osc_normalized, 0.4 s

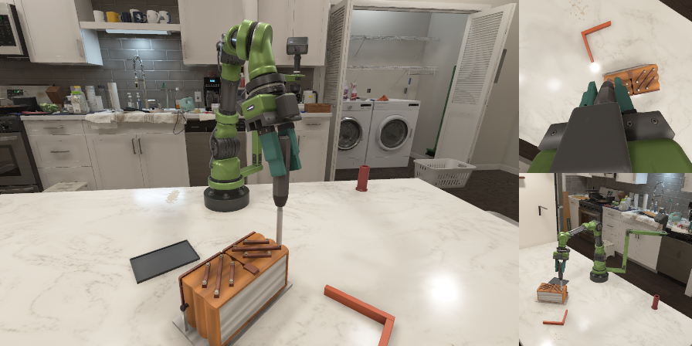R 406 -240 283, 35 -4 -94, -10 -99 0, 33. Camera 634 -599 417, -59 74 -33, 78 62 0

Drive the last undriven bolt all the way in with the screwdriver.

[-0.002, -0.002, 0.030, 0.000, 0.000, 0.000, 0.99]
